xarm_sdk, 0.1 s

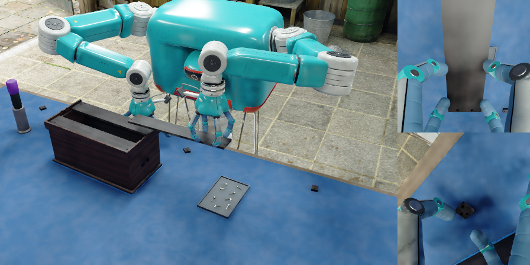R 290 -136 33, 0 0 -100, 100 0 0, 30, tips 0 -22 111, 95 0 109, 0 22 111, -96 0 109. L 446 179 203, 8 2 -100, -72 -69 -7, 63, tips 0 40 123, 35 0 123, 0 -36 123, -41 0 123. Base. Camera 1286 547 837, -75 -36 -56, -43 90 0
right.set_servo_cartesian([290.2, -135.9, 32.7, -179.8, 0.2, 90.1])
right.set_gripper_position(203)
right.move_thumb(0.0, -22.0, 111.3)
right.move_index(95.5, 0.0, 109.3)
right.move_middle(0.0, 21.5, 111.1)
right.move_ring(-95.9, 0.0, 108.9)
left.set_servo_cartesian([446.1, 179.2, 203.4, -176.2, -2.3, -46.1])
left.set_gripper_position(425)
left.move_thumb(0.0, 40.4, 122.6)
left.move_index(34.8, 0.0, 122.6)
left.move_middle(0.0, -36.0, 122.5)
left.move_ring(-41.1, 0.0, 122.9)
base.move(0.0, 0.0, 0.0)

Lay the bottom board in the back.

right.set_servo_cartesian([290.1, -136.0, 33.3, -179.9, 0.2, 90.1])
right.set_gripper_position(201)
right.move_thumb(0.0, -21.8, 111.3)
right.move_index(96.7, 0.0, 108.5)
right.move_middle(0.0, 21.3, 111.5)
right.move_ring(-96.1, 0.0, 108.7)
left.set_servo_cartesian([449.6, 128.1, 211.4, -175.9, -2.9, -46.6])
left.set_gripper_position(326)
left.move_thumb(0.0, 34.4, 122.4)
left.move_index(19.5, 0.0, 118.4)
left.move_middle(0.0, -18.4, 117.5)
left.move_ring(-20.3, 0.0, 117.8)
base.move(0.1, 0.0, 0.0)
